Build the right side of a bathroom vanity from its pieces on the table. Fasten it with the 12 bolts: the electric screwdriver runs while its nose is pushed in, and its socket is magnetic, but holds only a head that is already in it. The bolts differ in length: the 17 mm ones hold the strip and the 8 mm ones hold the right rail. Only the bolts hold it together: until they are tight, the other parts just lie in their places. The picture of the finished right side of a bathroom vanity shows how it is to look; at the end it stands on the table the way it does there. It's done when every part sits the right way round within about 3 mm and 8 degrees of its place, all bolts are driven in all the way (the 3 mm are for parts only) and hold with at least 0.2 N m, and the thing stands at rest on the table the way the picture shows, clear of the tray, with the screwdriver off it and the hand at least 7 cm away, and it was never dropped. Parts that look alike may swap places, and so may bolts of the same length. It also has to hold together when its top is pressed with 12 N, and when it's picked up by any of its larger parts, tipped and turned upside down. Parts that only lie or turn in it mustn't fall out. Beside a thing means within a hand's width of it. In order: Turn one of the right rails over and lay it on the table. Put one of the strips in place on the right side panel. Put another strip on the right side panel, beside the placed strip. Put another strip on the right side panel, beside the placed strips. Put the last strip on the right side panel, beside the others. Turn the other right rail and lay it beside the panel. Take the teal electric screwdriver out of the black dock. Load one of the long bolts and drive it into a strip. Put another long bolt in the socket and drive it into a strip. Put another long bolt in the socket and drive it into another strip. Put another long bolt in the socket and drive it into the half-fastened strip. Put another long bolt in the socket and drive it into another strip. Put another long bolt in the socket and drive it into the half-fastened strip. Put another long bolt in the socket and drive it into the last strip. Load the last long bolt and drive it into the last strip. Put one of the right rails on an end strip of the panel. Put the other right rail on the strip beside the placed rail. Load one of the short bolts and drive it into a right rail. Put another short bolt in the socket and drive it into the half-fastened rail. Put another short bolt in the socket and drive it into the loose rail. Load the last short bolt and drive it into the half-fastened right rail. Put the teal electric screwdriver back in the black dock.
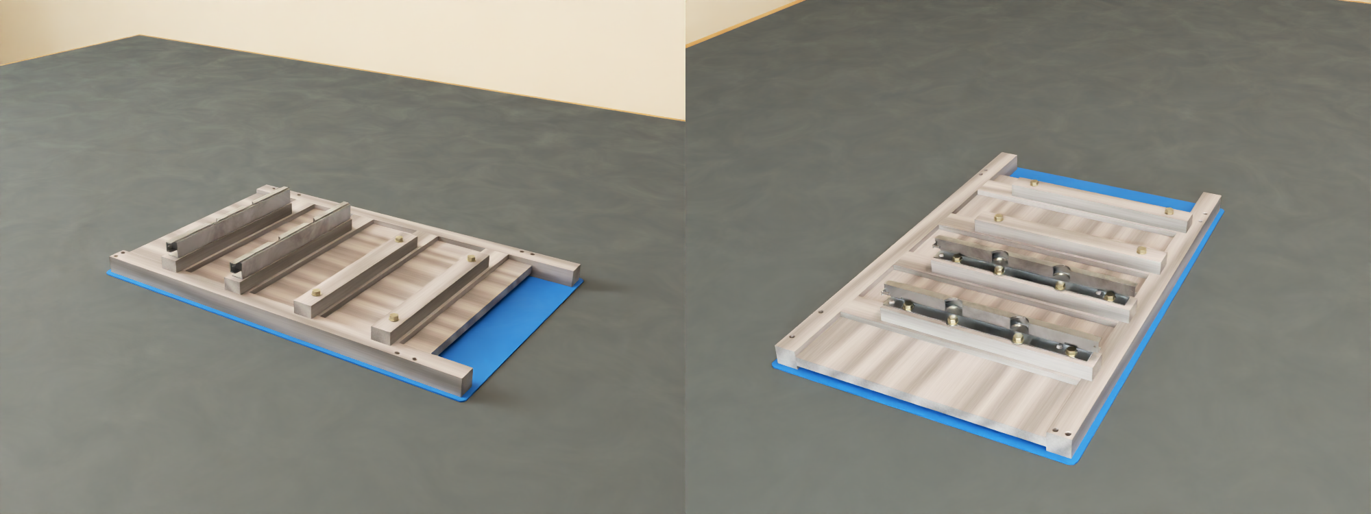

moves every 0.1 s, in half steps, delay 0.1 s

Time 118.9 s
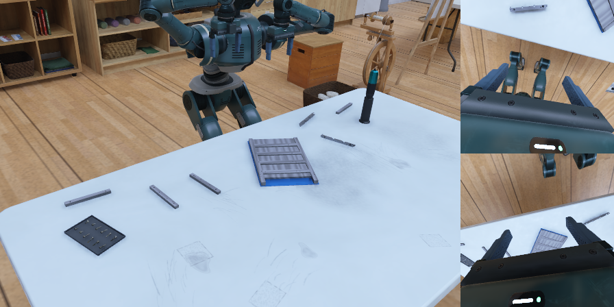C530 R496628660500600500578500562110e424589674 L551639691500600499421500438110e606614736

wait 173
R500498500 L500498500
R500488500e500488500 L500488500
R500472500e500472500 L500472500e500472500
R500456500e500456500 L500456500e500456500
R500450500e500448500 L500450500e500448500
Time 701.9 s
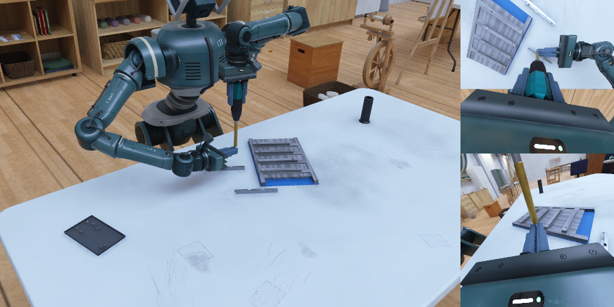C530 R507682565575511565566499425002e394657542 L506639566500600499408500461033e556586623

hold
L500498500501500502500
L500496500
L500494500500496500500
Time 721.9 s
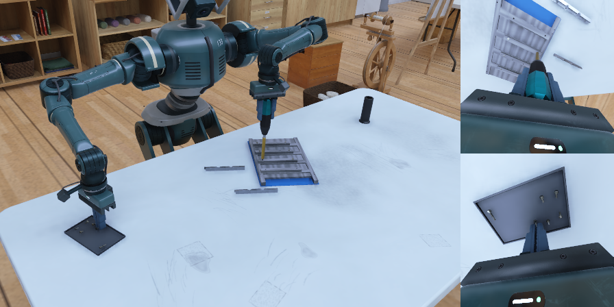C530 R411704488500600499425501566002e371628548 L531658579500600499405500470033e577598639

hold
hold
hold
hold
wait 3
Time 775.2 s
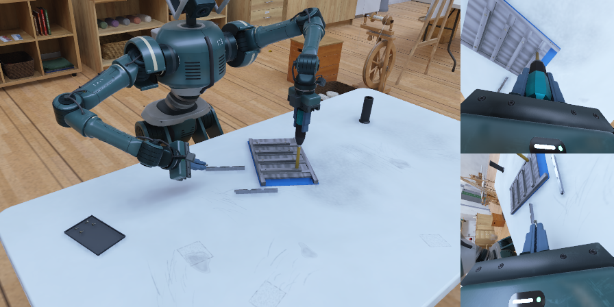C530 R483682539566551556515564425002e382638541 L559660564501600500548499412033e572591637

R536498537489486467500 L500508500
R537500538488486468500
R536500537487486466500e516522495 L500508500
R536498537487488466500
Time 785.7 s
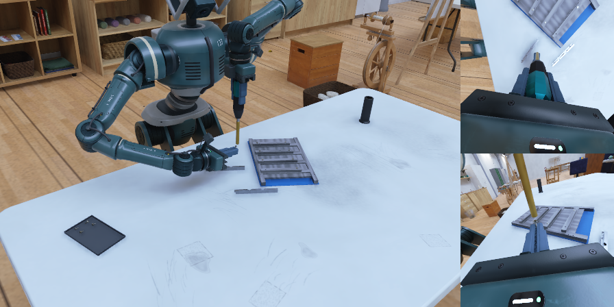C530 R508682565575512565565499424002e394660544 L507637564500600500552500414033e548573627

R500498500 L493504497
L497502499
L499502498
L500502500
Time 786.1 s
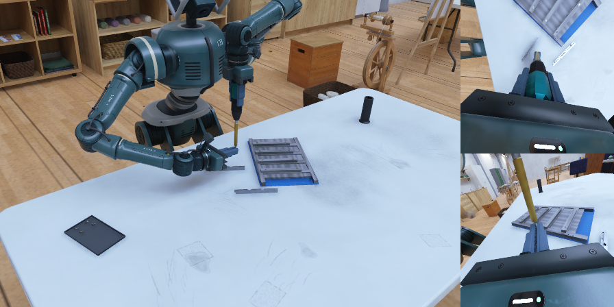C530 R508682565575512565565499424002e394660544 L506638564500600500552500414033e548574626

L501502502500512500500
L503502505498528501500
L501500502500538500500
L499500498500538500500
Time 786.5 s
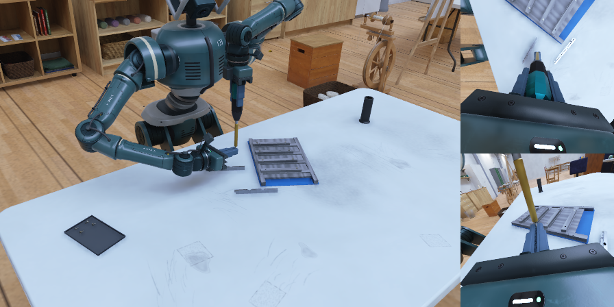C530 R508682565575512565565499424002e394660544 L506638564500600499537499407033e550575626

L496500498500538500500
L495500499500538500500e500506496
L495500503500538500500
L495500508498540501500
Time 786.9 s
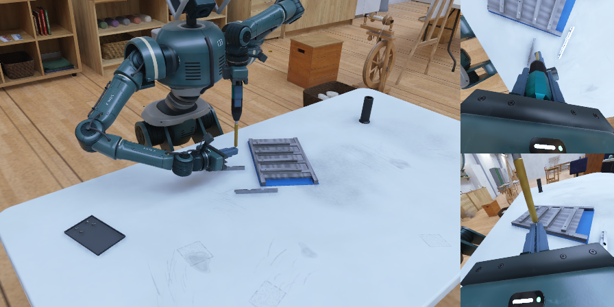C530 R508682565575512565565499424001e394660544 L505639564501600500513500401033e550577625

L501500506499540503500
L505500504502538503500
L504500500501538502500
L499500498501538502500
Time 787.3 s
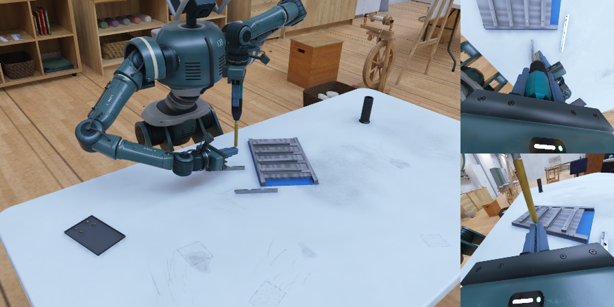C530 R508682565575512565565499424002e394660544 L505638565500600499484499401033e552579625

L497502499502538499500
L498502501500538500500
L499502503501538502500e506508499
R501498502 L501500502501538502500
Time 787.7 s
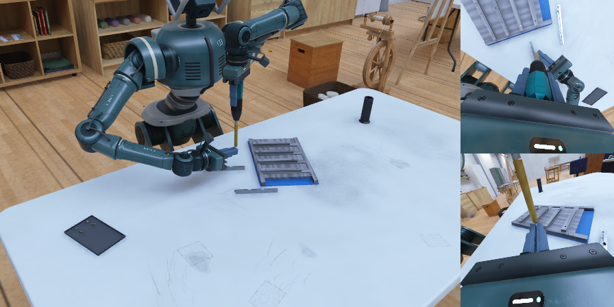C530 R508682565575512565565499424001e394660544 L505639566501600499453499411033e554582624

L498500501500538500500
L500500500500538500500
L501500502501538502500
L503500501501538502500
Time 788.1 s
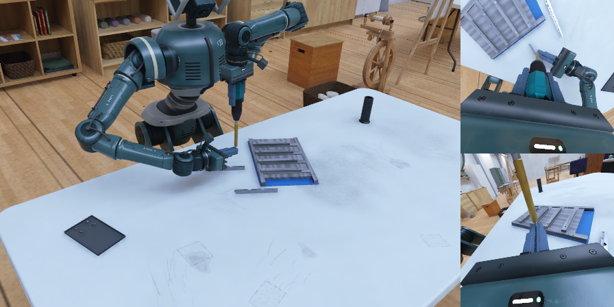C530 R508682565575512565565499424001e394660544 L505639566501600499433500426033e554583623

R500498500502500499500 L501500502500540500500
L501500502500538500500
L500500500500538500500e503506498
L500500500500538500500
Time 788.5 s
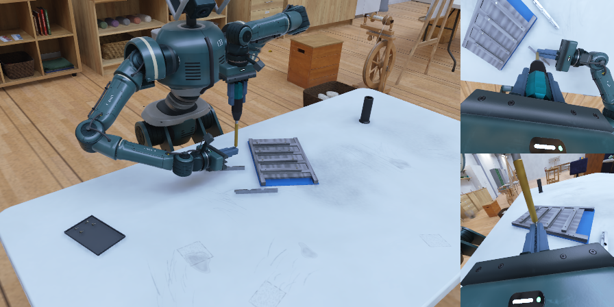C530 R508682565575512565565499424002e394660544 L506639566501600499415500448033e556586623

L500500500500538500500
L500502500500536500500
hold
L498498501500502500500
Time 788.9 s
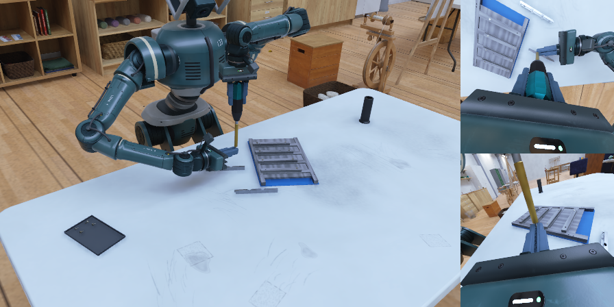C530 R508682565575512565565499424002e394660544 L506639567501600499404500472033e557588622

L498496501500494500500
hold
L500496500
hold
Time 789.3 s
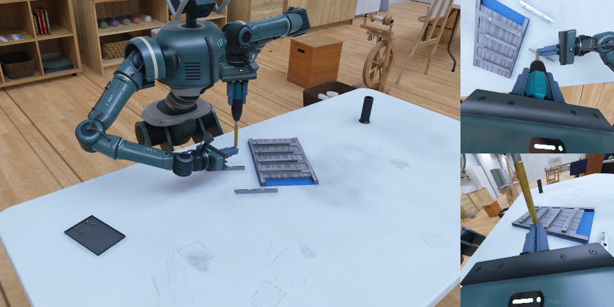C530 R508682565575511565565499424002e394660544 L506639567501600499405501470033e557587622

hold
hold
L500496500501500502500
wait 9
L498494501
hold
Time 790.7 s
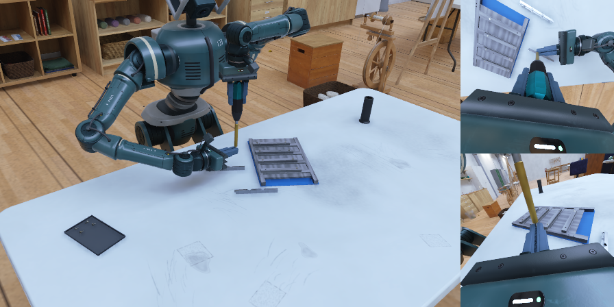C530 R508682565575511565565499424002e394660544 L506639567500600500405500470033e557588622

hold
hold
hold
hold
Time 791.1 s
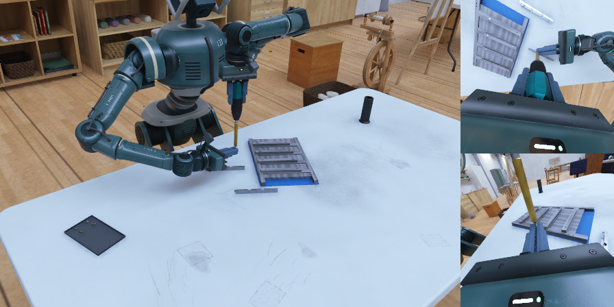C530 R508682565575512565565499424002e394660544 L506638567500600500405500470033e556587622

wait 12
L500496500
L500498500
L500500500
L500502500499490498500
L500500500499474498500
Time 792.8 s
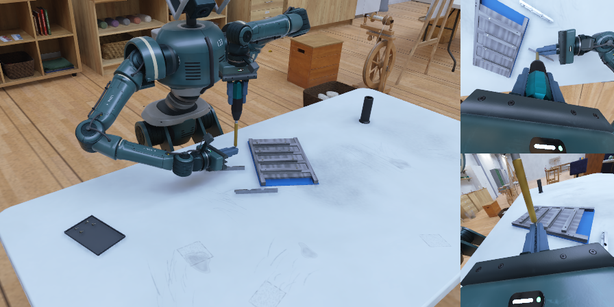C530 R508682565575512565565499424002e394660544 L506638567500600500405500467033e557587622

L498498501500464500500
L498498501500462500500e494486506
L498498501500462500500
L498498501501462502500
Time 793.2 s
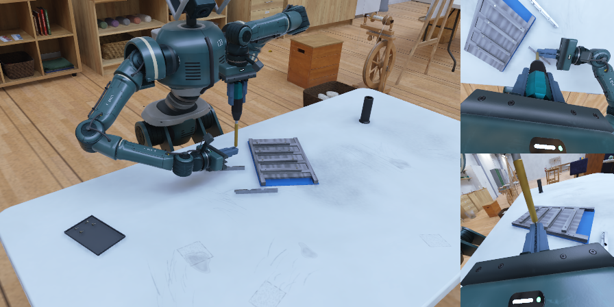C530 R508682565575512565565499424002e394660544 L506639566501600499416500446033e556586623

L499498498501462502500
L499500498500462500500
L497500499500462500500
L498498501500462500500
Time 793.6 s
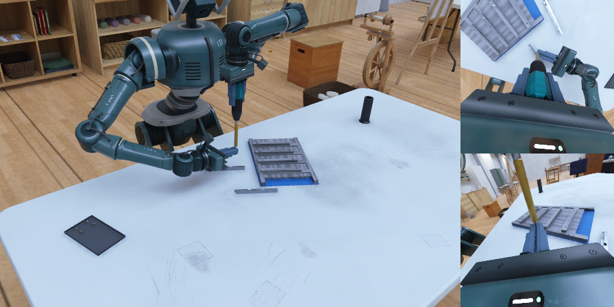C530 R508682565575512565565499424002e394660544 L505639566501600500434500424033e555584623

L498498501501462502500e494486506
L500500500501462502500
L497500499500462500500
L497498499500460500500
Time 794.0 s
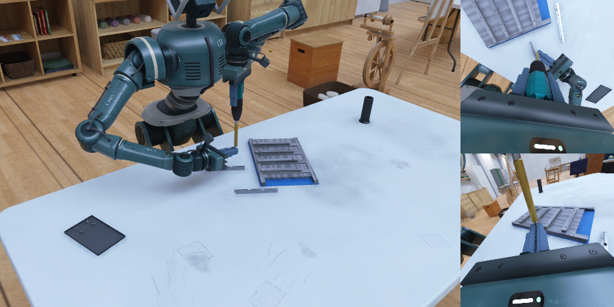C530 R508682565575512565565499424002e394660544 L505639565501600500458500409033e553581624

L500500500501460502500
L500500500499462503500
L500500500499476503500
L498498501500496500500
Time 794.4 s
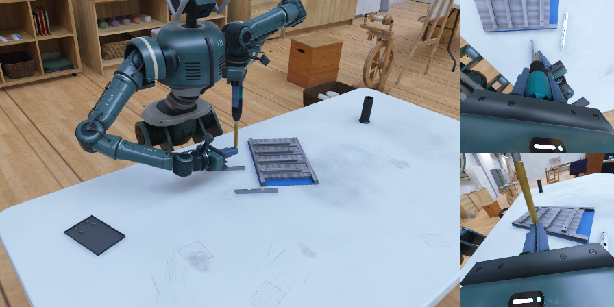C530 R508682565575511565565499424002e394660544 L505639565501600499485499401033e552580625

L498496501501506502500
L500494500501506502500
hold
L498496501
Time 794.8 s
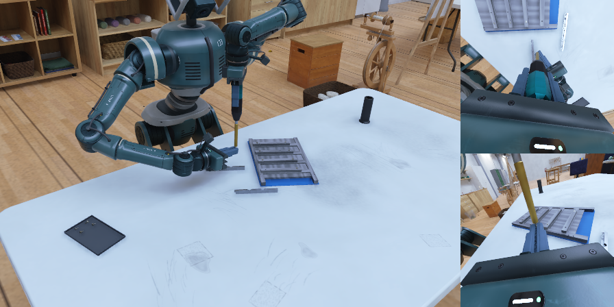C530 R508682565575511565565499424002e394660544 L505639565501600500483500401033e552580625

hold
hold
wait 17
R500502500498500501514
R500502500498500501507
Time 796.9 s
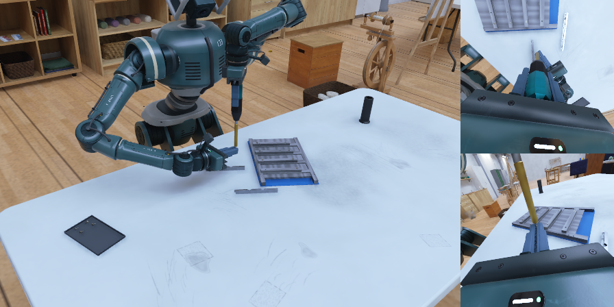C530 R508682565575511565565499424002e394660544 L505639565501600500483500401033e552580625

hold
hold
R500500500
R491498494
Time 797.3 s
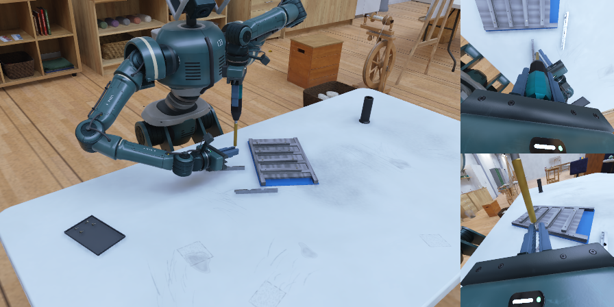C530 R508682565575512565565499424008e394660544 L505638565500600500483500401033e552580625

R483498487500500500514
R478498483499500503500 L500494500
R481498484498500508500 L502492499
R488500491494500518500 L515496498
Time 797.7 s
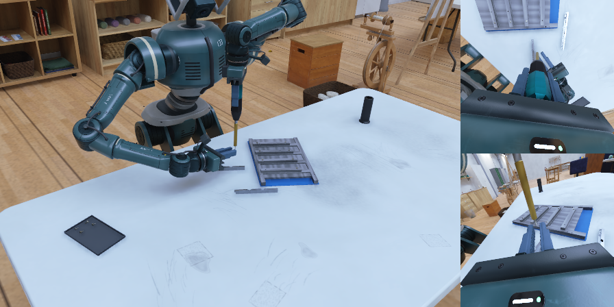C530 R505682563575513565565499424016e392658544 L505638565500600500483500401033e552580625

R495506503490502527500 L534506498
R498508508489504532500 L561520496
R497510511488504535500 L580532494e537518519
R496510509488506535500 L585536491
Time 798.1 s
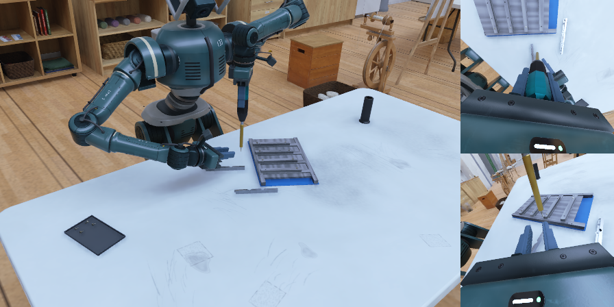C530 R503683563573529562564506423022e391652541 L512640564500600500483500401033e556581626

R498508508488506535500 L581532491
R497508507486506534500 L563528492499500498500
R497508507486508534500 L542526496
R495508508486510534500 L521524499
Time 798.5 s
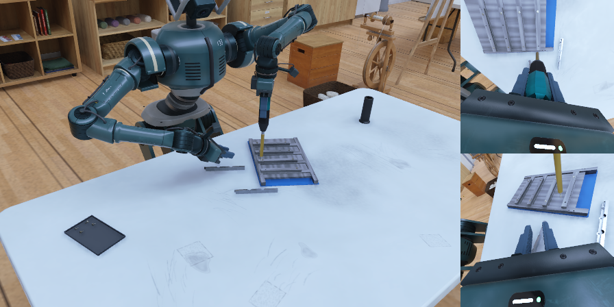C530 R502685564563555554557515419022e394643536 L530648562500600500483500401033e564587630

R495508508486510534500e530468480 L507520500
R497508507486510534500 L500516500
R494508506486512534500 L497514499
R494508506485512533500 L497508499
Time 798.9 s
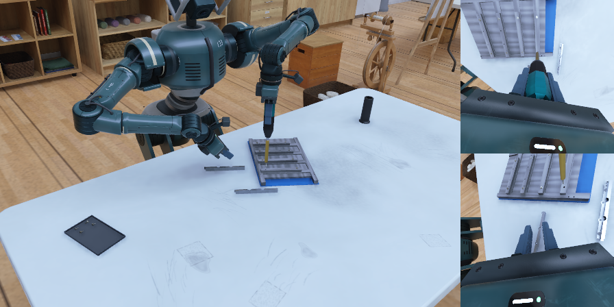C530 R502687566552573544547518414022e399638533 L532652562501600500483500401033e565589630

R494508506485512533500
R494508506485512533500 L500498500
R494508506484514531500
R494508506481514530500
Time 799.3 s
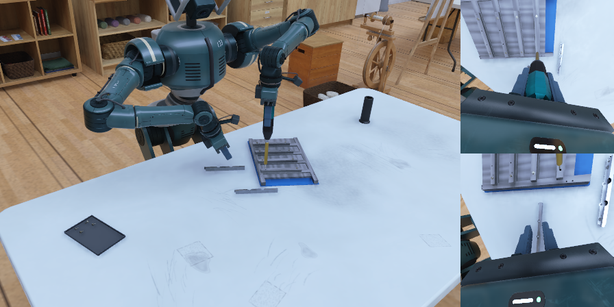C530 R500688567536588531535518408022e408635530 L531654562501600500483500401033e565590629

R494508506481514530500
R494510506480514529500
R495514503480514529500
R495526503481514526500
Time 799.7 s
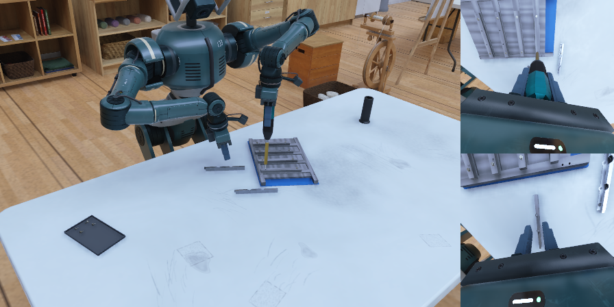C530 R499690568519597515521511403022e421632528 L531654562501600500483500401033e565590629

R496536505483512522500
R496538505487508517500
R497532502491506512500
R498520501
